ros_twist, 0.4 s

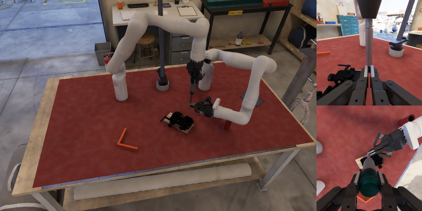R 360 113 341, 0 0 -100, 94 34 1, 33. L 373 128 137, -64 -76 -15, -77 64 0, 3. Camera 1264 -256 1093, -69 12 -71, 17 98 0

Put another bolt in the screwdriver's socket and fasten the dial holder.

right_twist: {linear: {x: 0.000, y: -0.002, z: -0.001}, angular: {x: 0.00, y: 0.00, z: 0.00}}
right_gripper: {position: 0.000}
left_twist: {linear: {x: 0.000, y: 0.000, z: 0.000}, angular: {x: 0.00, y: 0.00, z: 0.00}}
left_gripper: {position: 0.003}
